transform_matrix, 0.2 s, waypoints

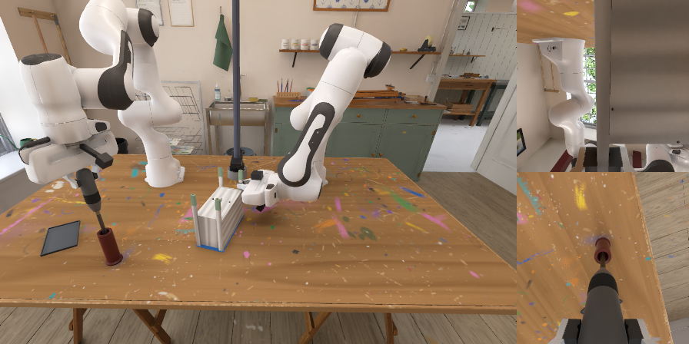R 566 -336 289, 0 1 -100, 94 -35 0, 35. L 332 48 144, -27 -96 -9, 96 -27 0, 8. Camera 1107 108 591, -89 0 -45, -1 100 1
right matrix: 0.351 0.936 0.001 0.566 0.936 -0.351 0.005 -0.336 0.005 -0.001 -1.000 0.289; gripper: 0.035
left matrix: 0.025 0.962 -0.272 0.332 0.087 -0.274 -0.958 0.048 -0.996 0.000 -0.091 0.144; gripper: 0.008

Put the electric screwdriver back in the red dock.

right matrix: 0.356 0.934 0.002 0.566 0.934 -0.356 -0.002 -0.337 -0.001 0.003 -1.000 0.260; gripper: 0.000
left matrix: 0.030 0.959 -0.283 0.333 0.090 -0.285 -0.954 0.048 -0.995 0.003 -0.095 0.142; gripper: 0.000
